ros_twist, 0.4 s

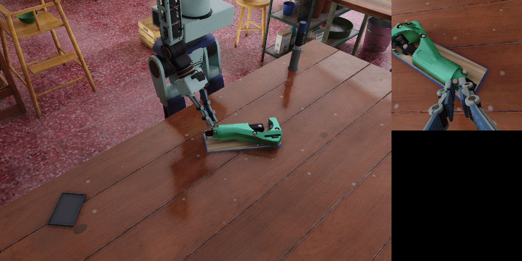R 373 -220 78, 58 10 -81, 20 -98 2, 11. Base. Camera 1040 -878 880, -55 49 -68, 66 75 0

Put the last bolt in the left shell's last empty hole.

twist: {linear: {x: -0.003, y: 0.003, z: 0.000}, angular: {x: 0.00, y: 0.00, z: 0.00}}
gripper: {position: 0.000}
cmd_vel: {linear: {x: 0.000, y: 0.000}, angular: {z: 0.000}}
